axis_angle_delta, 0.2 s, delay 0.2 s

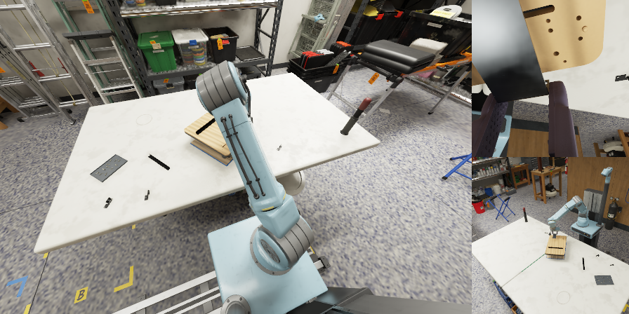R 552 -89 125, -18 -12 -98, 55 -83 0, 38. Base. Camera 11 159 676, 59 -21 -78, -34 -94 0

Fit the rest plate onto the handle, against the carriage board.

position: -0.1 0.1 -0.4; gripper: 2.9
